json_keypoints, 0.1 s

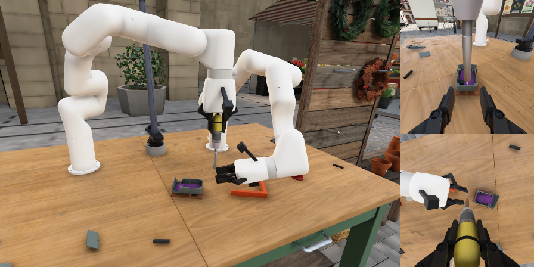R 447 107 269, -1 0 -100, -22 -98 0, 31. L 461 133 86, -48 -84 -24, -87 49 0, 45. Camera 1054 -230 480, -86 39 -33, 41 91 3
{"right": {"points": [448.0, 106.7, 388.6, 452.7, 132.2, 268.7, 441.6, 82.0, 268.6]}, "left": {"points": [519.0, 234.2, 115.1, 433.2, 149.1, 86.1, 489.6, 117.0, 86.0]}}

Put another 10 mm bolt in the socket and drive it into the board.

{"right": {"points": [437.2, 94.5, 385.3, 439.0, 104.4, 265.3, 433.5, 85.2, 265.3]}, "left": {"points": [513.7, 224.2, 101.4, 418.5, 145.1, 69.2, 495.5, 101.8, 69.1]}}
